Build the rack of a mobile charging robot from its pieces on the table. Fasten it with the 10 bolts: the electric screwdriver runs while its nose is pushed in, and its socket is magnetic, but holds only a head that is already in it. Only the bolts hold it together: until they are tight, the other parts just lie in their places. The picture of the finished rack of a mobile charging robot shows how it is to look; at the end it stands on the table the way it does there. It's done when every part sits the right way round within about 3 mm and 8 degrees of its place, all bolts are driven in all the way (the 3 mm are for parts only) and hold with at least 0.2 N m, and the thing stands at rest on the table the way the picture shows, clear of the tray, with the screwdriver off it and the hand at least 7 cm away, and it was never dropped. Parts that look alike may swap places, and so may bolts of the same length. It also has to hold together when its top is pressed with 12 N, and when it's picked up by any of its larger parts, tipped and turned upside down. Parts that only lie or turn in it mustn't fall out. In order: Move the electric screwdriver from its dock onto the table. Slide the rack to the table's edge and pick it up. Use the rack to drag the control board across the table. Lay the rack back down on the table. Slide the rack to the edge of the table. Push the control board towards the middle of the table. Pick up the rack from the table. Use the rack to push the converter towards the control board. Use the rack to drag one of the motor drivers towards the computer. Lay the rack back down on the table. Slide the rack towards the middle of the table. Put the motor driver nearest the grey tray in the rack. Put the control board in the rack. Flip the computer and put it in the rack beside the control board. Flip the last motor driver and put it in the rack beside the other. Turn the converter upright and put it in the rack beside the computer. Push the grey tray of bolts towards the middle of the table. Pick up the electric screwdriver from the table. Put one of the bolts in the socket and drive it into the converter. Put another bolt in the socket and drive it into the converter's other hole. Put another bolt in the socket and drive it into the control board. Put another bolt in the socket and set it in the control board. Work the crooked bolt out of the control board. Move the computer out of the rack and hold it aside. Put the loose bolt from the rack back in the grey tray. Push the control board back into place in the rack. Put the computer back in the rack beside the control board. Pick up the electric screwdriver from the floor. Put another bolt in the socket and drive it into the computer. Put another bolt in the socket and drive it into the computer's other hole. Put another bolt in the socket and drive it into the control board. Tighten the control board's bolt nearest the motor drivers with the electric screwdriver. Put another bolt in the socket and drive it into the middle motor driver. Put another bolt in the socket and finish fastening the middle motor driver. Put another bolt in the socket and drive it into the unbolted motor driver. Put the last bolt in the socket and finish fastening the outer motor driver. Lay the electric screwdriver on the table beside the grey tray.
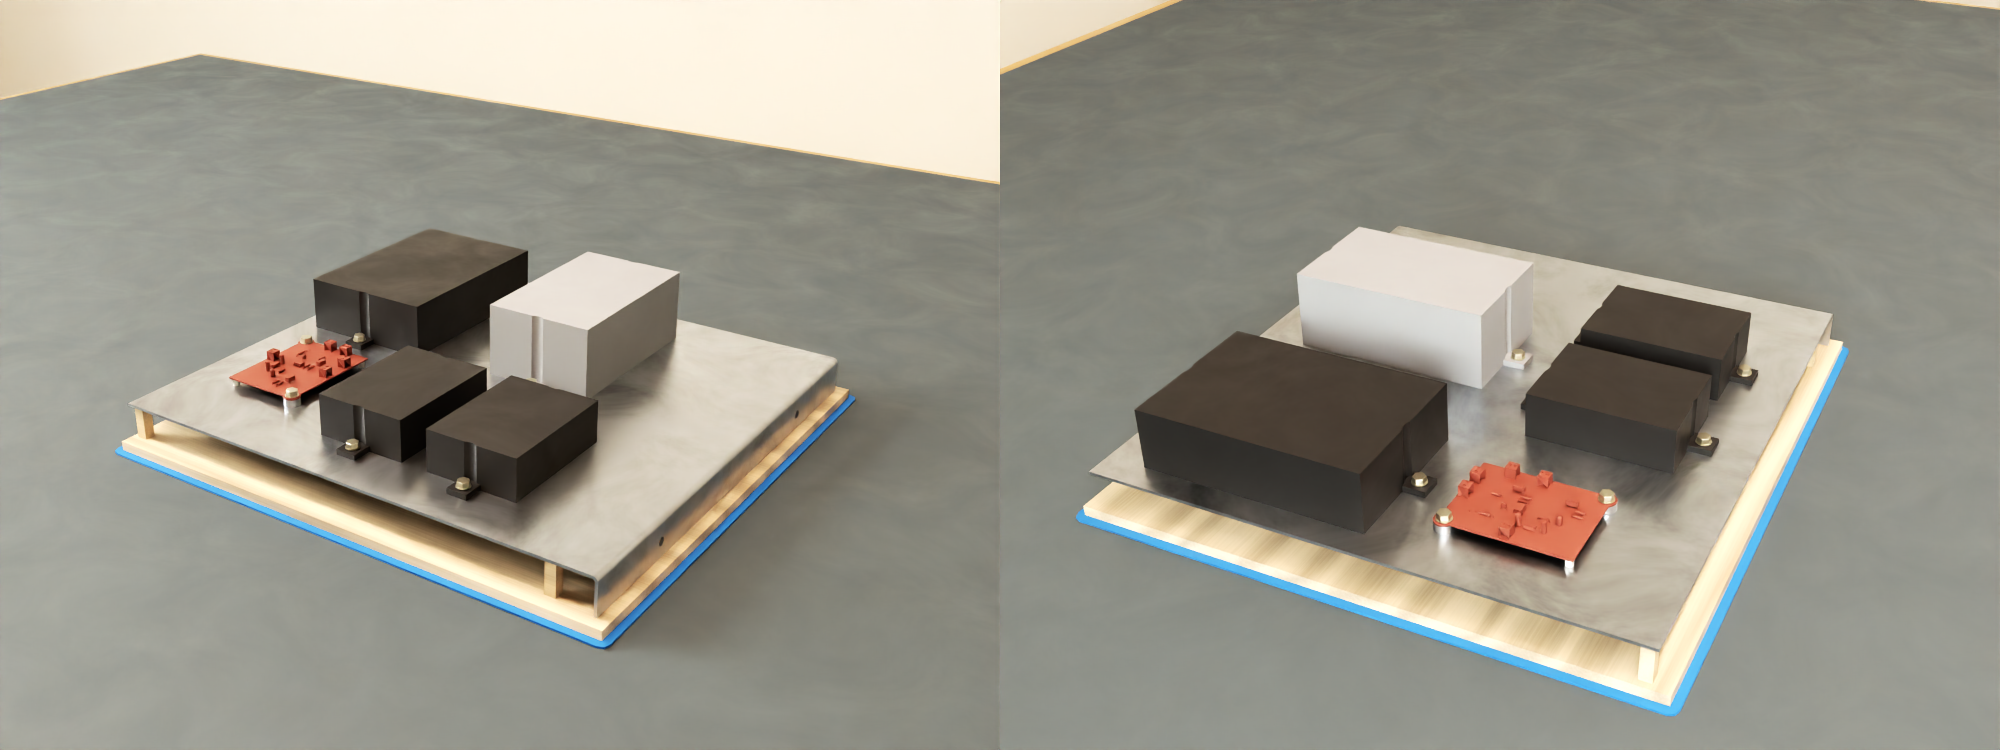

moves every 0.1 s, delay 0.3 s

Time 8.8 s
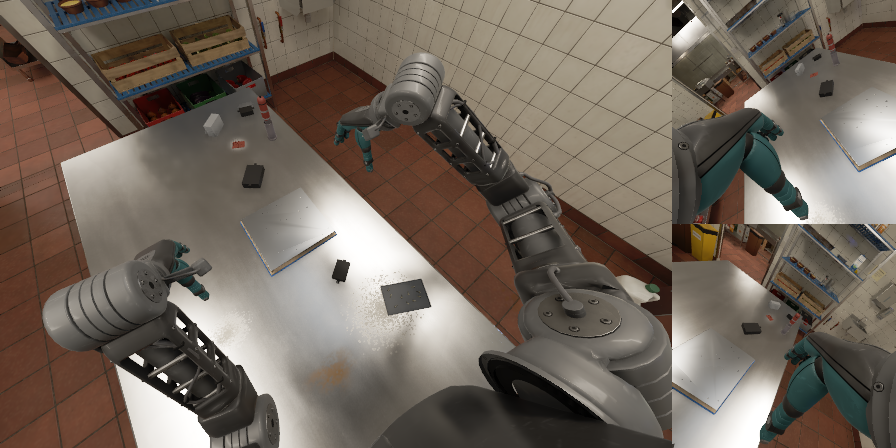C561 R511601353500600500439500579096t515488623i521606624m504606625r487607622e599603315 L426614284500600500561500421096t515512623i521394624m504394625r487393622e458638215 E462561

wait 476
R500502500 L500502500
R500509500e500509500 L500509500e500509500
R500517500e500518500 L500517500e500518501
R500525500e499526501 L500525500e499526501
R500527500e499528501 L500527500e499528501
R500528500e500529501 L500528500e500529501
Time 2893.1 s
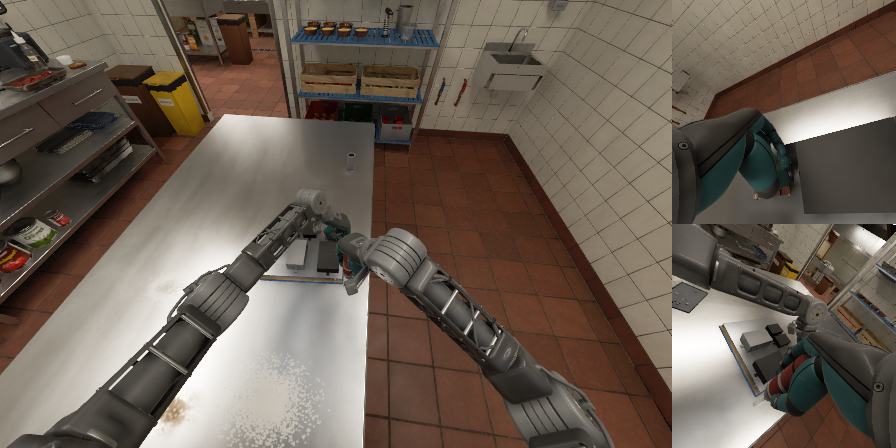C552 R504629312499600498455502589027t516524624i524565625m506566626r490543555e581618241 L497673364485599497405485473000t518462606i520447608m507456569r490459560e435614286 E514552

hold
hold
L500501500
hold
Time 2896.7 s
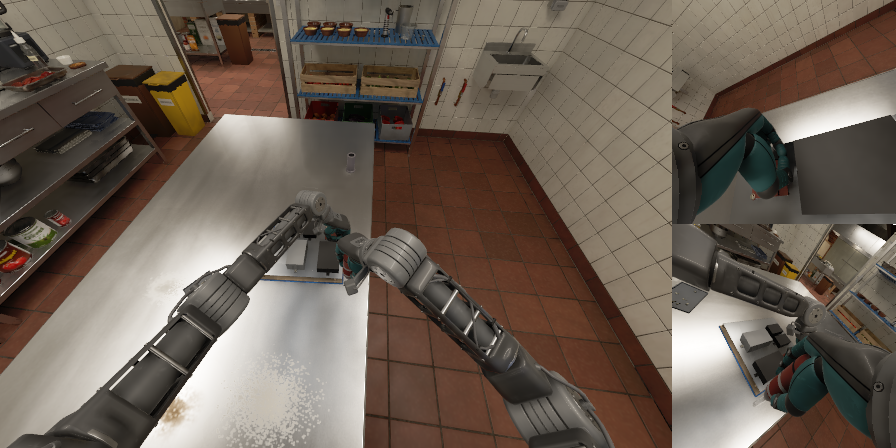C552 R504629312499600498455502589027t516524624i524565625m506566626r490543555e581618241 L497674364485599497405485473000t518462606i519447608m507456569r490459560e435614285 E514552

hold
hold
Rt503531489
hold
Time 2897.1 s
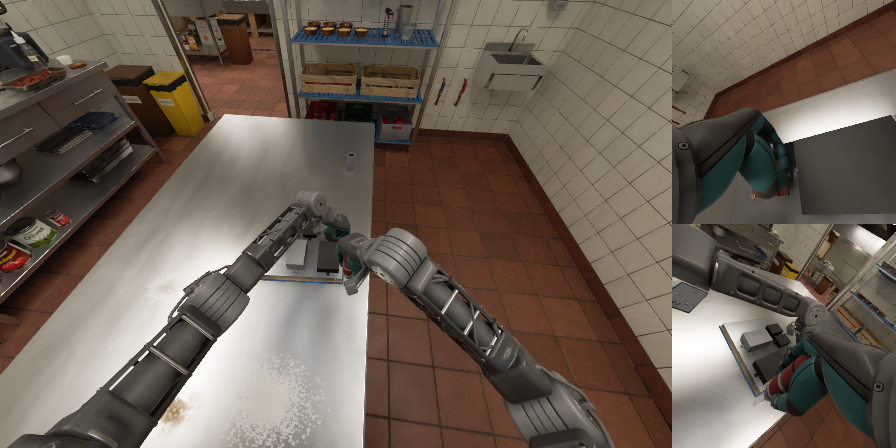C552 R504629312499600498455502589027t516524624i524565625m506566626r490543555e581618241 L497674364485599497405485473000t518462606i519447608m507456569r490459560e435614285 E514552

hold
hold
hold
hold
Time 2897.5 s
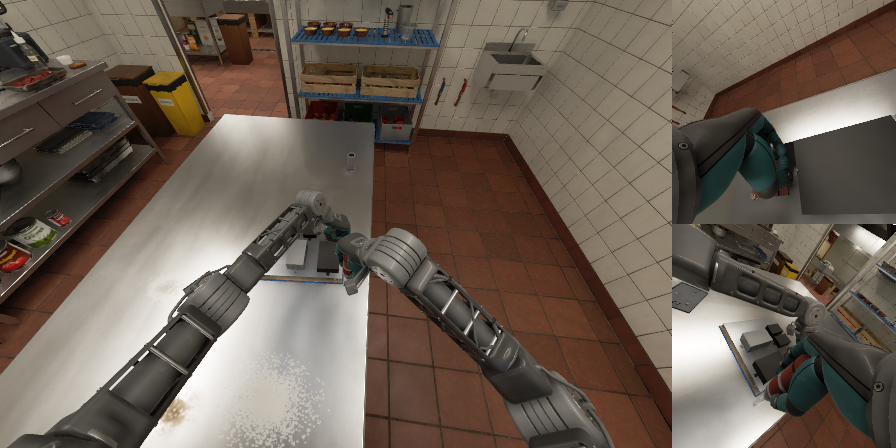C552 R504629312499600498455502589027t516524624i524565625m506566626r490543555e581618241 L497674364485599497405485473000t518462606i519447608m507456569r490459560e435614285 E514552

L500500501
L500501501
hold
hold
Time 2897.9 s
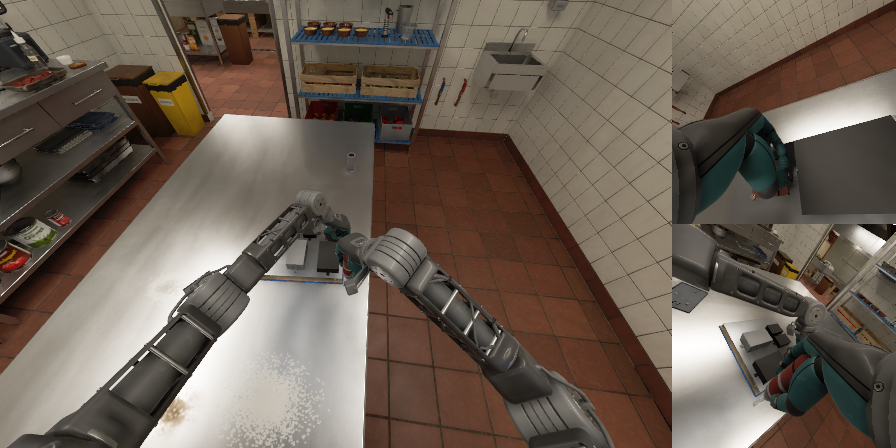C552 R504629312499600498455502589027t516524624i524565625m506566626r490543555e581618241 L497674364485599497405485473000t518462606i519447608m507456569r490459560e435614285 E514552

hold
hold
hold
hold
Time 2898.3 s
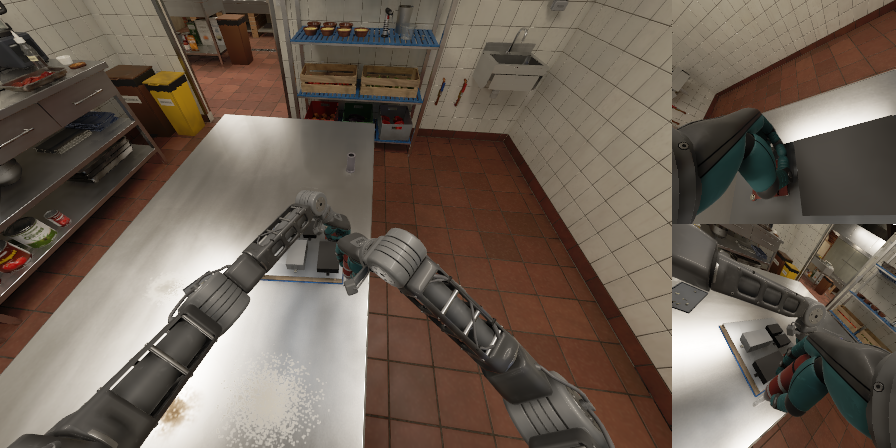C552 R504629312499600498455502589027t516524624i524565625m506566626r490543555e581618241 L497674364485599497405485473000t518462606i519447608m507456569r490459560e435614285 E514552

hold
hold
hold
hold
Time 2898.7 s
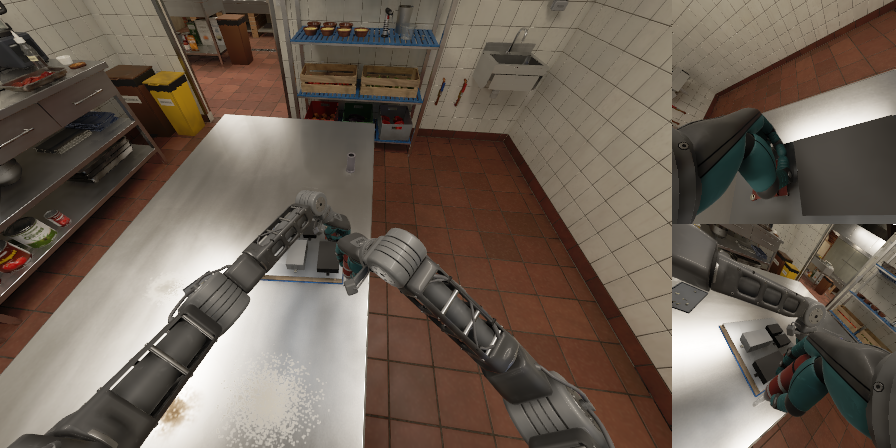C552 R504629312499600498455502589027t516524624i524565625m506566626r490543555e581618241 L497674364485599497405485473000t518462606i519447608m507456569r490459560e435614285 E514552

hold
hold
Lt500499500
hold
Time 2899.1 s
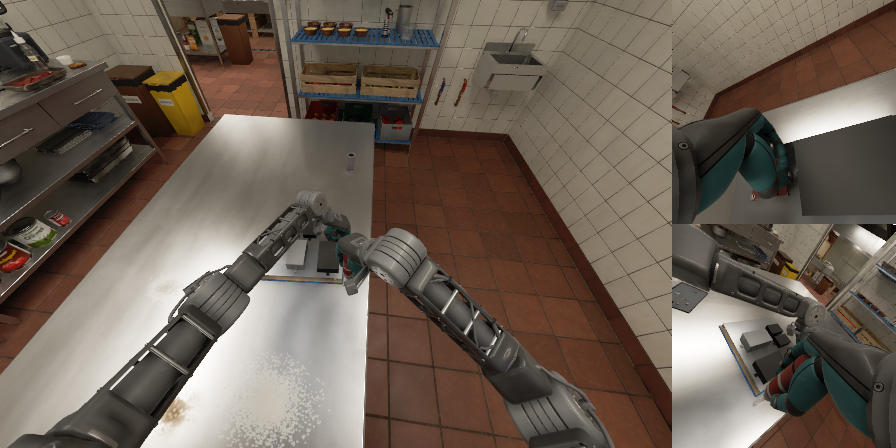C552 R504629312499600498455502589027t516524624i524565625m506566626r490543555e581618241 L497674364485599497405485473000t518462606i519447608m507456569r490459560e435614285 E514552

hold
hold
hold
hold
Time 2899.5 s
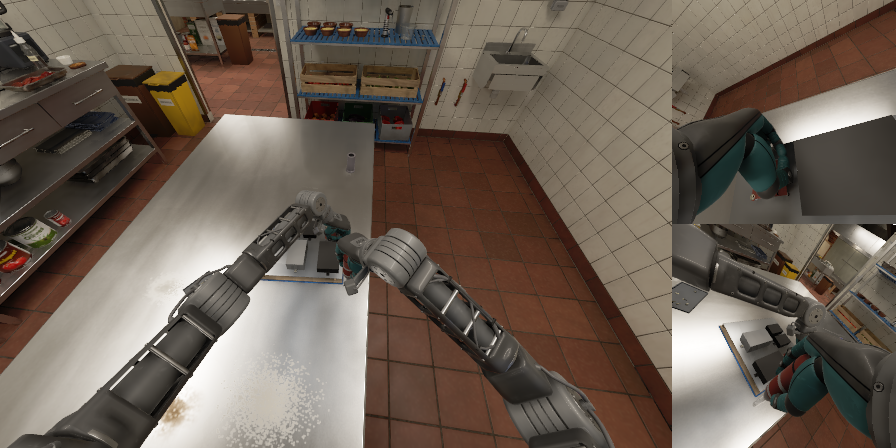C552 R504629312499600498455502589027t516524624i524565625m506566626r490543555e581618241 L497674364485599497405485473000t518462606i519447608m507456569r490459560e435614285 E514552

hold
Li500503498
hold
hold
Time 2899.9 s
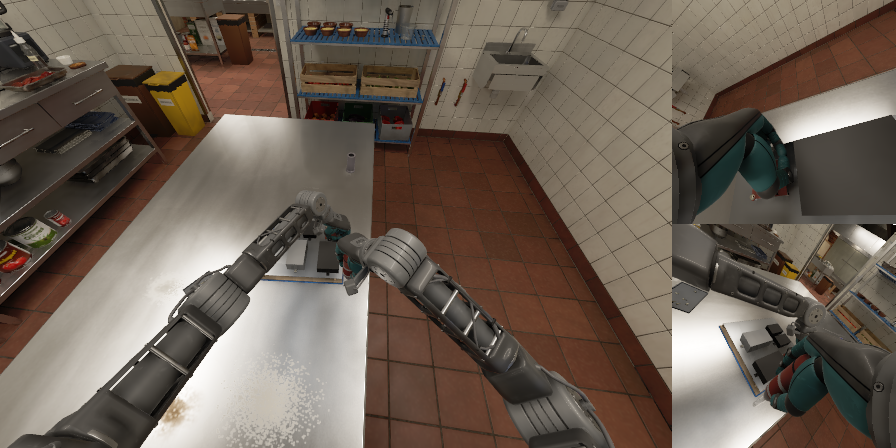C552 R504629312499600498455502589027t516524624i524565625m506566626r490543555e581618241 L497674364485599497405485473000t518462606i519447608m507456569r490459560e435614285 E514552

hold
hold
hold
hold
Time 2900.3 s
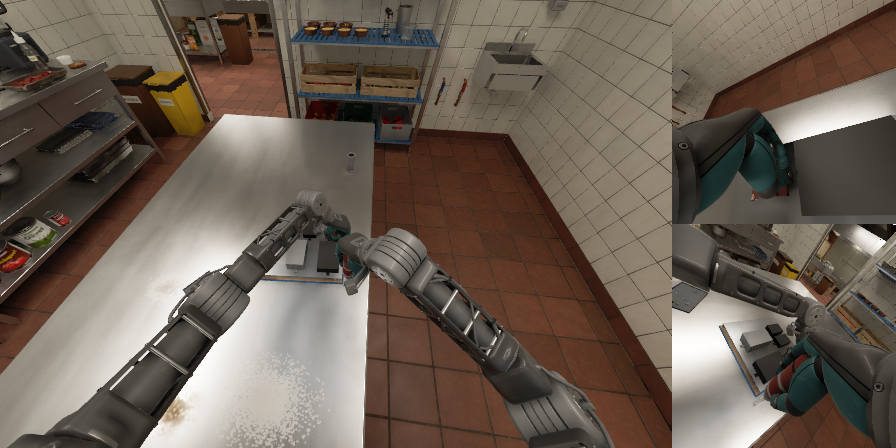C552 R504629312499600498455502589027t516524624i524565625m506566626r490543555e581618241 L497674364485599497405485473000t518462606i519447608m507456569r490459560e435614285 E514552

Li501503498
hold
Lt499499500
hold
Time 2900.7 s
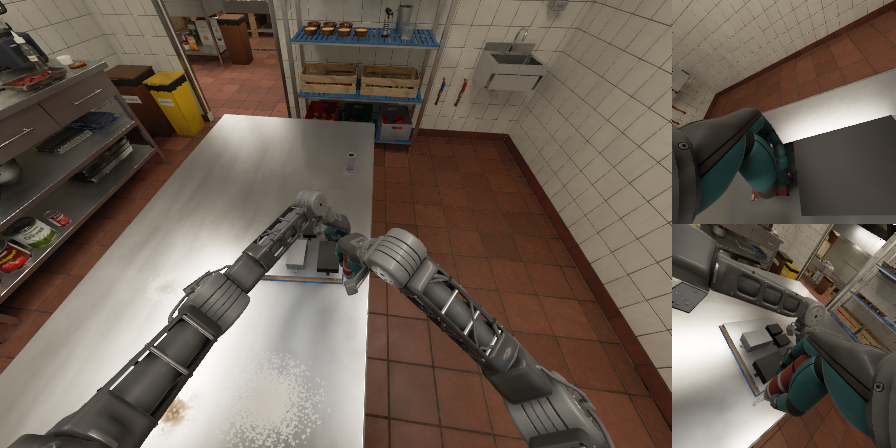C552 R504629312499600498455502589027t516524624i524565625m506566626r490543555e581618241 L497675364485599497405485473000t518462606i519447608m507456569r490459560e435614285 E514552

hold
hold
hold
hold
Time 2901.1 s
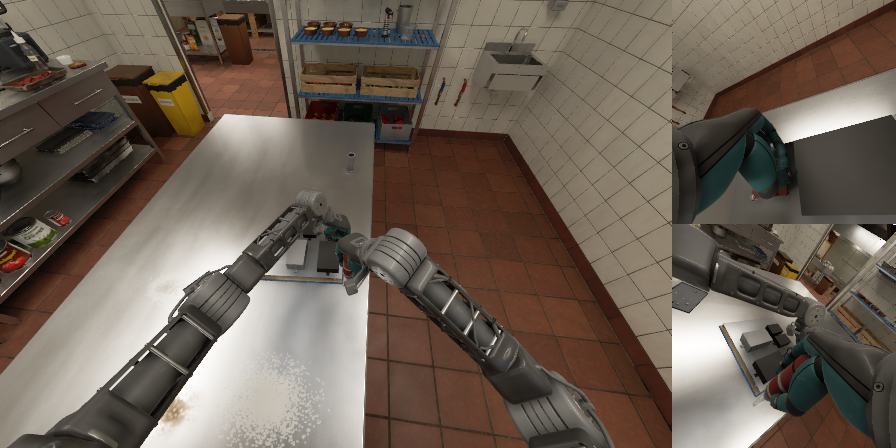C552 R504629312499600498455502589027t516524624i524565625m506566626r490543555e581618241 L497674364485599497405485473000t518462606i519447608m507456569r490459560e435614285 E514552

hold
hold
hold
hold
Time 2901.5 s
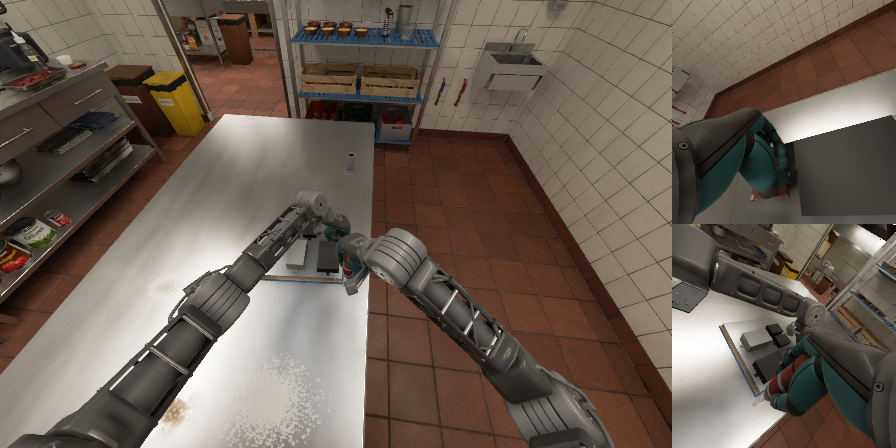C552 R504629312499600498455502589027t516524624i524565625m506566626r490543555e581618241 L497674364485599497405485473000t518462606i519447608m507456569r490459560e435614285 E514552

hold
hold
hold
hold
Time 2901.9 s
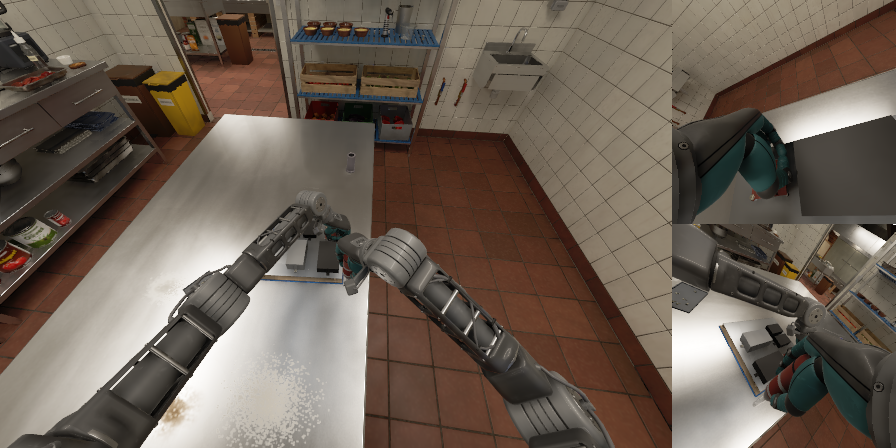C552 R504629312499600498455502589027t516524624i524565625m506566626r490543555e581618241 L497674364485599497405485473000t518462606i519447608m507456569r490459560e435614285 E514552

hold
hold
hold
hold
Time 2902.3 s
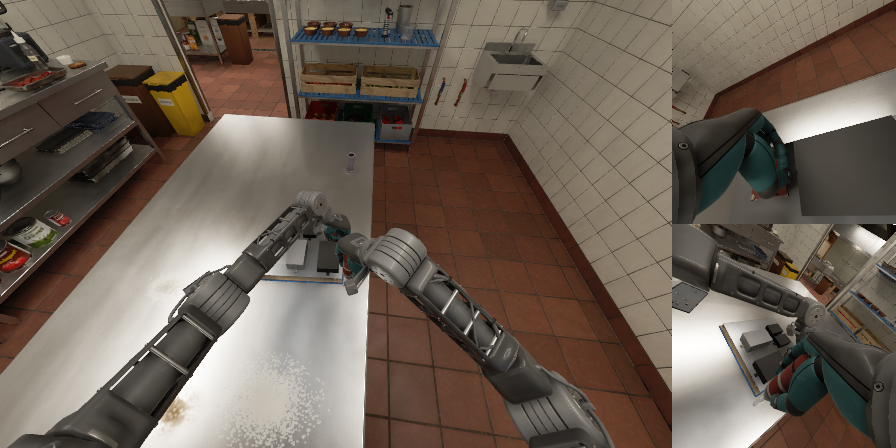C552 R504629312499600498455502589027t516524624i524565625m506566626r490543555e581618241 L497674364485599497405485473000t518461606i519447608m507456569r490459560e435614285 E514552

hold
hold
hold
hold
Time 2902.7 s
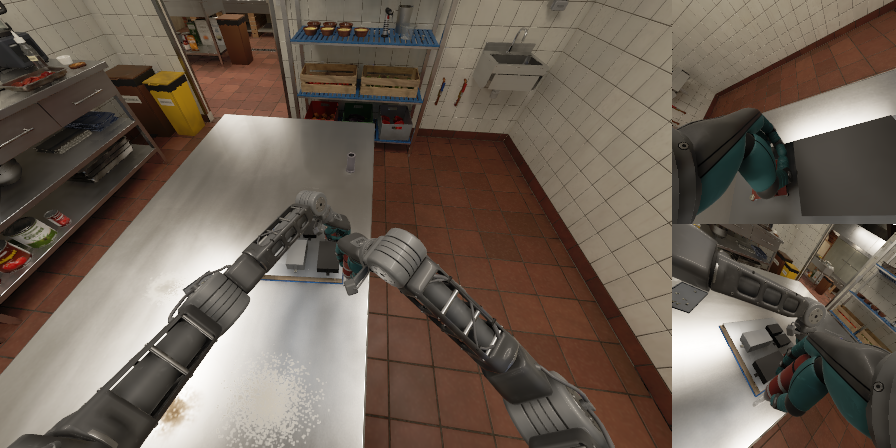C552 R504629312499600498455502589027t516524624i524565625m506566626r490543555e581618241 L497674364485599497405485473000t518461606i519447608m507456569r490459560e435614285 E514552

hold
hold
hold
hold
